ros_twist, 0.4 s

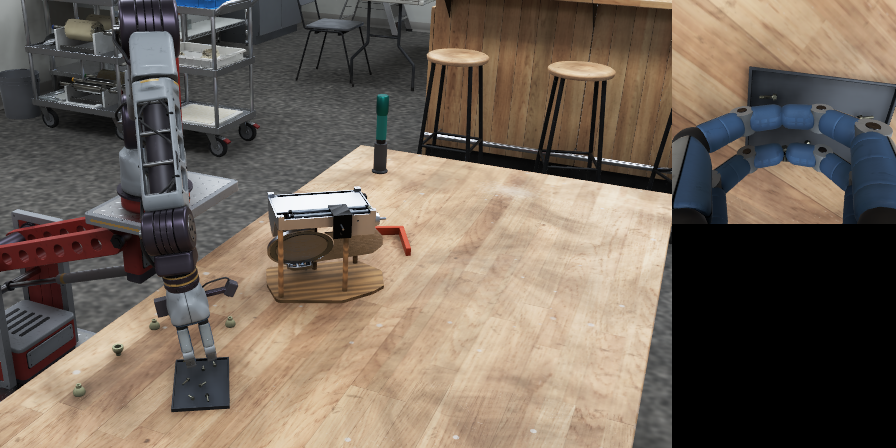R 693 -435 30, 15 7 -99, 64 -77 4, 0, tips 18 -7 129, 18 5 129, -18 9 131, -18 -9 131. Base. Camera 1390 -1455 825, -36 84 -40, 91 41 2

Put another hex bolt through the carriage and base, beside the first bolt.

twist: {linear: {x: 0.002, y: 0.006, z: 0.008}, angular: {x: 0.00, y: 0.00, z: 0.08}}
gripper: {position: 0.000}
thumb: {thumb_x: 0.000, thumb_y: 0.000, thumb_z: 0.000}
index: {index_x: 0.000, index_y: 0.000, index_z: 0.000}
middle: {middle_x: 0.000, middle_y: 0.000, middle_z: 0.000}
ring: {ring_x: 0.000, ring_y: 0.000, ring_z: 0.000}
cmd_vel: {linear: {x: 0.000, y: 0.000}, angular: {z: 0.000}}
